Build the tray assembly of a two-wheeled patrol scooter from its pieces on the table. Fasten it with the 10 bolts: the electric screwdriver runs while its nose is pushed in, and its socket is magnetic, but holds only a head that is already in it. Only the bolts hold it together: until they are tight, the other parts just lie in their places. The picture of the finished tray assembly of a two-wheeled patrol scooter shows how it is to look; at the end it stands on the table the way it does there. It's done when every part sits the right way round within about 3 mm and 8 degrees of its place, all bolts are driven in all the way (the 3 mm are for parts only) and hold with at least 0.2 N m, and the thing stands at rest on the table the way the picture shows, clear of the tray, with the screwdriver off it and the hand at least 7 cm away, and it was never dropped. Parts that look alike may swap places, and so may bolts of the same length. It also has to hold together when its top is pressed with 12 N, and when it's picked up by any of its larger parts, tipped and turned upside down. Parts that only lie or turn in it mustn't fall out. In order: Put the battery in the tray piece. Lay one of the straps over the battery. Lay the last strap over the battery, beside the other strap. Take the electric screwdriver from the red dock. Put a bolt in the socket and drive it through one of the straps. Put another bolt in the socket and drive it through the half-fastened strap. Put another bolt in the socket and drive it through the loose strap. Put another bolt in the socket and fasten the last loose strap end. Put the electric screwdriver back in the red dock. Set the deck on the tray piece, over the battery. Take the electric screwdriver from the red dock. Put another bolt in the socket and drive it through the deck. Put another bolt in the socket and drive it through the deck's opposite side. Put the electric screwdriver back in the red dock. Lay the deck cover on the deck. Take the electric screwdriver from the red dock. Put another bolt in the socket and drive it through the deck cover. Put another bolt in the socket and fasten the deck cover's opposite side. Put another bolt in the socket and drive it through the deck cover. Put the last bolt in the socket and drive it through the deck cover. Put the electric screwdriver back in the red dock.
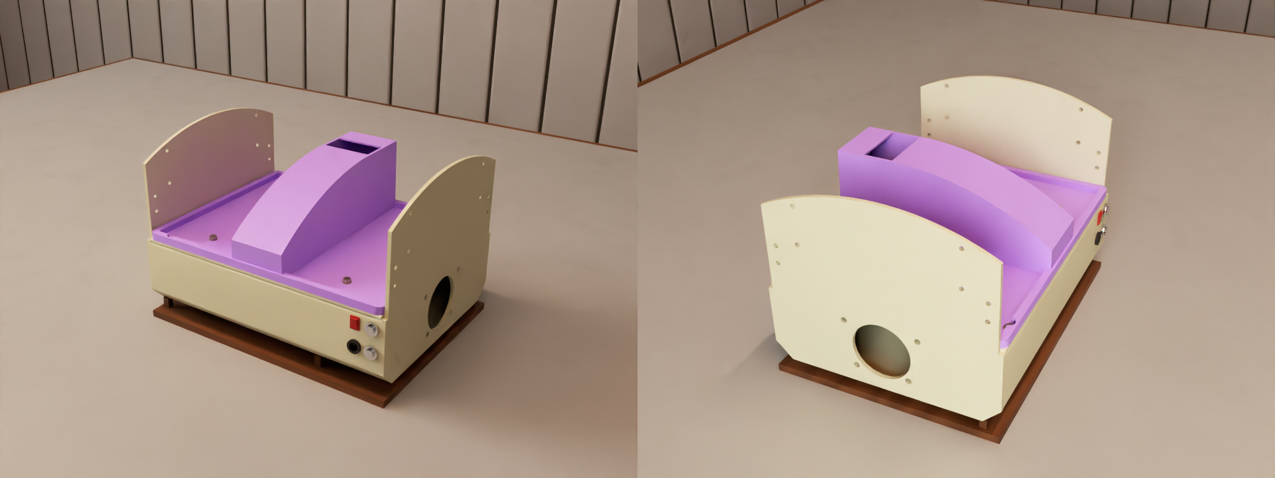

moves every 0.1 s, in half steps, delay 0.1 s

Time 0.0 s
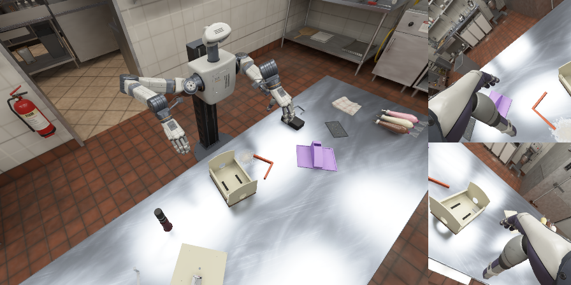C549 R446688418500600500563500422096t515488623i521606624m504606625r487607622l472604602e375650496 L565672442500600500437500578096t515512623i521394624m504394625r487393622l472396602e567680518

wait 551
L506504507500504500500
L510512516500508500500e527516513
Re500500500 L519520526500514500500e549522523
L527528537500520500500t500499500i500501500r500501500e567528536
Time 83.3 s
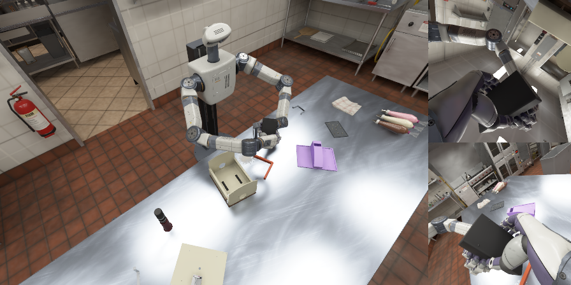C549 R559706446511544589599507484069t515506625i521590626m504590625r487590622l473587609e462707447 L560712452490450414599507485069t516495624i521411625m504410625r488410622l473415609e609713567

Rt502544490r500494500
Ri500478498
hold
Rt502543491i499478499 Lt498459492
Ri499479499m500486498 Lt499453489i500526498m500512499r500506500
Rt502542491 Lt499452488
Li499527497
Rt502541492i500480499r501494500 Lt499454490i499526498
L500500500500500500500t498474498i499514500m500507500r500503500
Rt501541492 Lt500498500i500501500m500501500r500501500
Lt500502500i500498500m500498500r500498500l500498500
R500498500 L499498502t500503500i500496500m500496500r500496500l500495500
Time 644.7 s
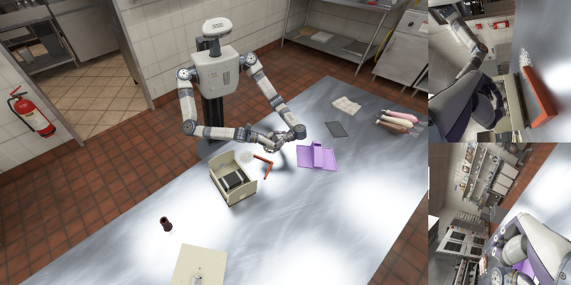C549 R576695428592487536538525411000t518532622i523542623m505541622r490539574l478538572e453717472 L561744440446548431583518448000t518461606i519449608m507456570r490460563l479460557e592729537

R501512507
R499510506i498497499
hold
R499502502 L502498501
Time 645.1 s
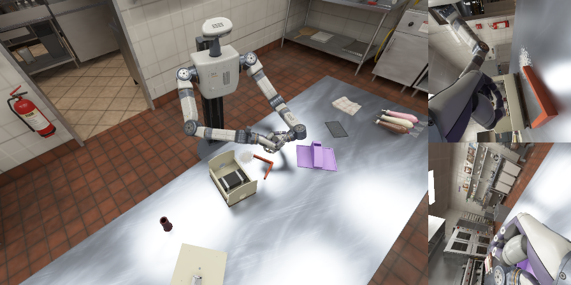C549 R577697430591482536540526412000t518532622i522543623m505541622r490539574l478538572e454719474 L561744440446548431583518448000t518461606i519449608m507456570r490460563l479460557e592729537

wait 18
Rt500503499
hold
Rt500503500
Ri500497499
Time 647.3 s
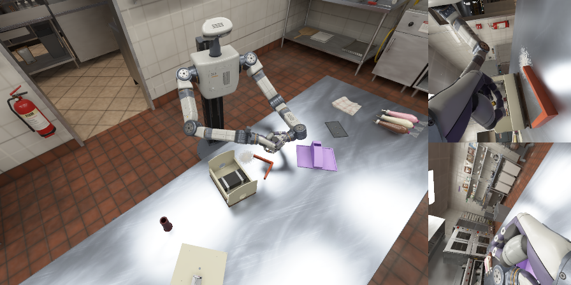C549 R577697430591482536540526412000t517531622i522543623m505541622r490539574l478538572e453720474 L561744440446548431583518448000t518461606i519449608m507456570r490460563l479460557e592729537

R502500501t501504500
hold
R502502501i498496498
hold
R499502502
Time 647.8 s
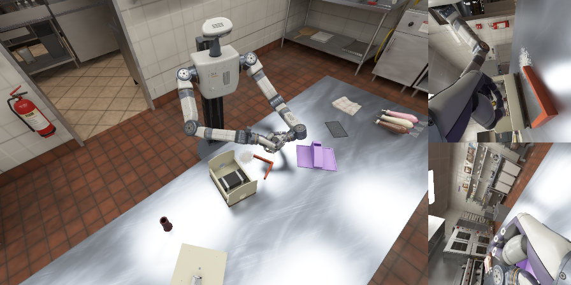C549 R577697430591482536540526412000t517531623i522543623m505541622r490539574l478537572e454720474 L561744440446548431583518448000t518461606i519449608m507456570r490460563l479460557e592729537

Ri499497499
R500500500
R502500501
R502500501
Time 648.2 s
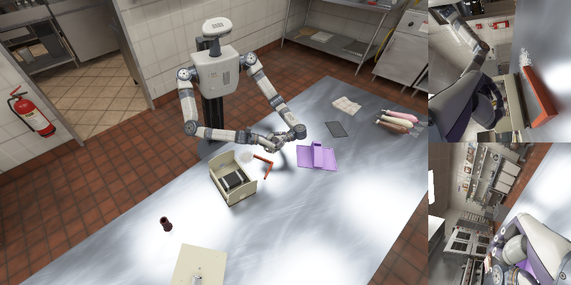C549 R577698430591482536540526412000t517531623i522543623m505541622r490539574l478538572e454720475 L561744440446548431583518448000t518461606i519449608m507456570r490460563l479460557e592729537

hold
R500500500
R499502502
hold
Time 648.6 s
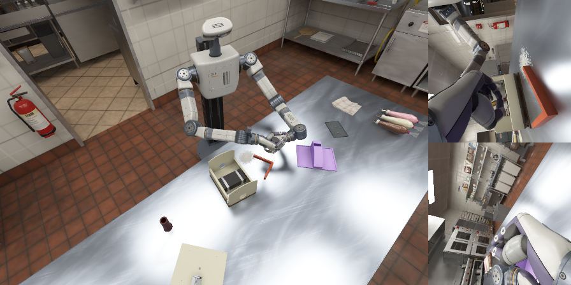C549 R577698430591482536540526412000t517531623i522543623m505541622r490539574l478538572e454720475 L561744440446548431583518448000t518461606i519449608m507456570r490460563l479460557e592729537

hold
R500500500
R501502498
hold
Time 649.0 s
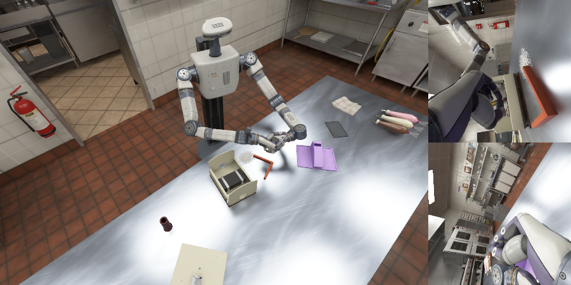C549 R577699430591482536540526412000t517531623i522543623m505541622r490539574l478537572e454721475 L561744440446548431583518448000t518462606i519449608m507456570r490460563l479460557e592729537

R500498500
hold
hold
hold
hold
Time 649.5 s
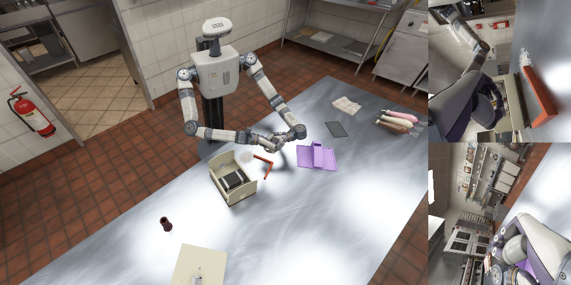C549 R577699430591482536540526412000t517531623i522543623m505541622r490539574l478537572e454721475 L561743440446548431583518448000t518462606i519449608m507456570r490460563l479460557e592729537

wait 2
R501496498
R501494498
R501494498
R499494497
R499492497
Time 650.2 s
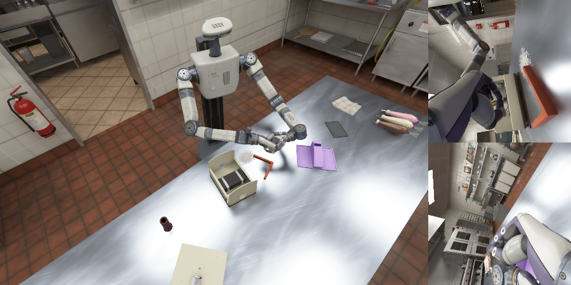C549 R577698430591482536540526412000t517531623i522543623m505541622r490539574l478537572e454720475 L561743440446548431583518448000t517462606i519449608m507456570r490460563l479460557e592729537

R500490496 Lt500498500
R500492496
R501492498
R500492500 Lt500498499
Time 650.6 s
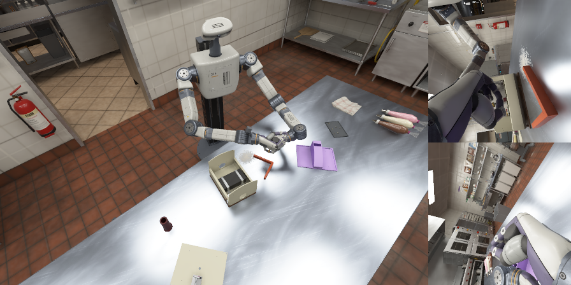C549 R577696429591482536540526412000t517531623i522543623m505541622r490539574l478538572e454719474 L561744440446548431583518448000t518461606i519450608m507456570r490460563l479460557e592729537

R498492499i499497499
hold
hold
hold
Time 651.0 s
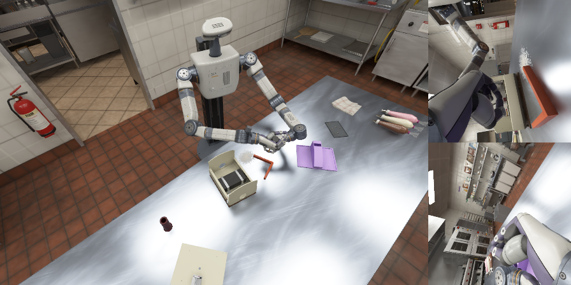C549 R577695429591482536540526412000t517531623i522543623m505541622r490539574l478538572e454719474 L561744440446548431583518448000t517460606i519450608m507456570r490460563l479460557e592729537

hold
hold
hold
hold
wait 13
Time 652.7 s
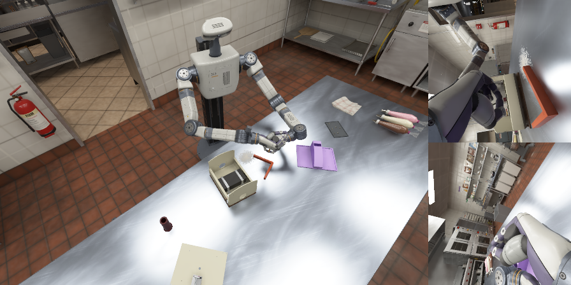C549 R577695429591482536540526412000t517531623i522543623m505541622r490539574l478538572e454719474 L561744440446548431583518448000t517460606i519450608m507456570r490460563l479460557e592729537

hold
hold
hold
hold
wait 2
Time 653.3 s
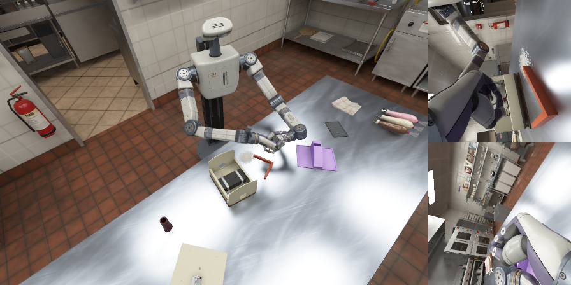C549 R577695429591482536540526412000t517531623i522543623m505541622r490539574l478538572e454719474 L561744440446548431583518448000t517460606i519450608m507456570r490460563l479460557e592729537

hold
hold
hold
hold
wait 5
